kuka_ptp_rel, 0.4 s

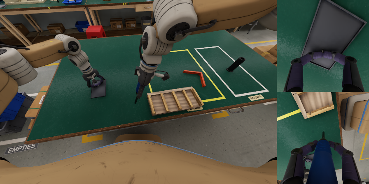R joints 118 2 -104 100 -61 21 23, 339 -4 162, -2 19 -98, -98 17 6, 24, tips 0 -20 146, 0 21 146. L joints 83 26 -91 57 -77 -3 69, 495 284 0, 4 -5 -100, -62 78 -6, 0, tips 0 7 128, 0 -7 129. Torso joints 433. Base. Head 0 57. Camera 99 1 528, 54 0 -84, 0 -100 0

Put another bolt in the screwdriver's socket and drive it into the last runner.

R: PTP_REL {A1 -0.23, A2 0.05, A3 -0.14, A4 0.11, A5 0.12, A6 -0.26, A7 -0.01}
R: GRIP(9.2)
L: PTP_REL {A1 2.95, A2 -3.10, A3 -4.20, A4 -2.78, A5 -1.69, A6 2.87, A7 1.04}
L: SET_thumb({thumb_x 0.0, thumb_y -0.9, thumb_z -0.3})
L: SET_index({index_x 0.0, index_y 1.1, index_z -0.4})
SET_torso({t1 1.7})
